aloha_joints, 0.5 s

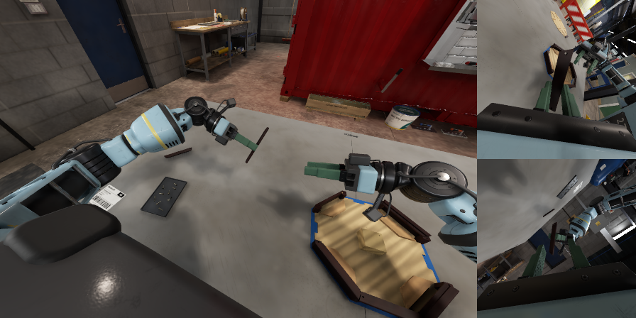R joints 96 41 -69 99 -50 41 -33, 533 -22 199, 3 96 -27, -88 15 46, 45. L joints 88 46 -53 86 -53 66 -24, 574 152 180, 2 -93 -38, -73 -27 62, 20. Torso joints 360. Base. Head 25 45. Camera 204 34 504, 65 30 -70, 42 -91 0
[1.543, 0.803, -0.921, 1.496, -0.931, 1.153, -0.424, 0.18, 1.674, 0.720, -1.210, 1.724, -0.864, 0.717, -0.568, 0.41, 0.360, 0.000, 0.000, 0.000, 0.429, 0.778]

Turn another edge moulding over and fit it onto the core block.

[1.252, 0.653, -0.687, 1.519, -0.836, 1.087, -1.201, 0.10, 1.451, 0.463, -0.980, 1.548, -0.846, 0.753, -1.220, 0.41, 0.360, 0.000, 0.000, 0.000, 0.428, 0.778]
